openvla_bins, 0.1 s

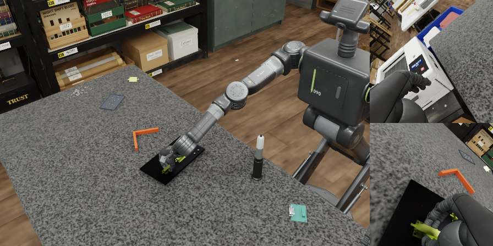R -76 197 1580, 2 78 63, -67 -46 59, 15, tips 14 32 124, 22 61 125, 6 64 125, -10 43 56, -22 42 51. L 511 298 940, 6 78 62, 80 -41 44, 96, tips 15 12 123, 21 -106 124, 4 -106 125, -13 -107 122, -28 -104 102. Base. Camera 1155, -5 -79 -61

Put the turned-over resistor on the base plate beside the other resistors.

128 128 128 128 128 128 79 128 126 128 128 131 128 128 130 128 128 127 130 128 128 130 128 128 128 128 128 128 255 128 128 128 128 128 128 128 128 128 128 128 128 128 128 128 128 128 128
